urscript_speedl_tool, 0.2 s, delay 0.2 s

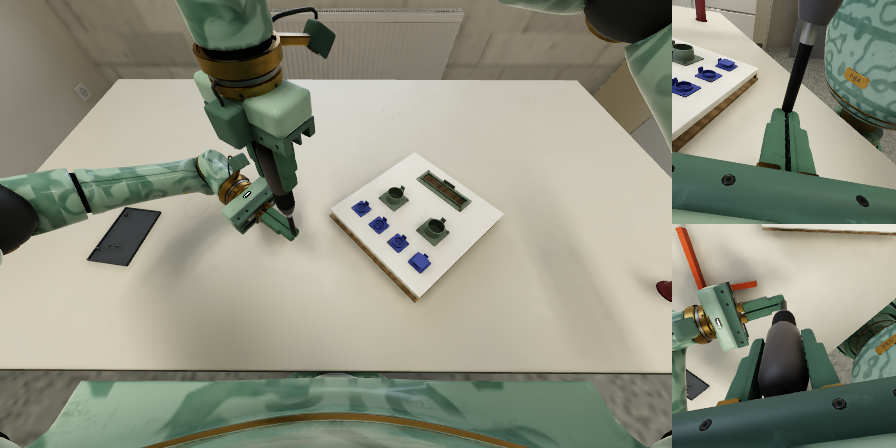R -79 240 229, 1 100 0, 82 -1 -58, 34. L -88 408 235, 80 19 -57, -58 0 -82, 2. Base. Head 0 58. Camera 511, 0 85 53, 100 0 0

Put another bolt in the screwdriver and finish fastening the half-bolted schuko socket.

speedl(in_tool([0.000, 0.000, 0.000, 0.00, 0.00, 0.00]), a=5) # right
rq_move(255) # right
speedl(in_tool([0.000, 0.000, 0.000, 0.00, 0.00, 0.00]), a=5) # left
rq_move(255) # left
set_base([0.000, 0.000, 0.00])
set_head([0.00, 0.00])
